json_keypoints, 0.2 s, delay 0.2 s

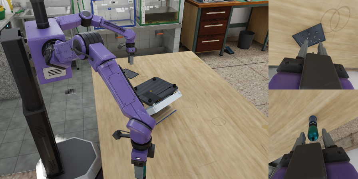R 231 -770 168, 0 1 -100, -60 -80 0, 58. L 619 166 101, -5 -12 -99, -16 -98 13, 35. Base. Camera 7 -1210 827, 35 76 -55, 90 -43 -1
{"right": {"points": [232.0, -771.1, 288.1, 255.0, -739.0, 168.2, 208.0, -801.8, 168.0]}, "left": {"points": [624.8, 180.6, 219.9, 614.7, 139.2, 104.4, 623.3, 193.3, 97.5]}, "base": [0.0, 0.0, 0.000]}

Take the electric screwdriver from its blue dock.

{"right": {"points": [232.3, -770.6, 248.0, 255.6, -738.9, 128.1, 208.6, -801.7, 128.0]}, "left": {"points": [629.2, 175.9, 208.0, 604.8, 138.0, 94.8, 635.1, 167.7, 86.5]}}
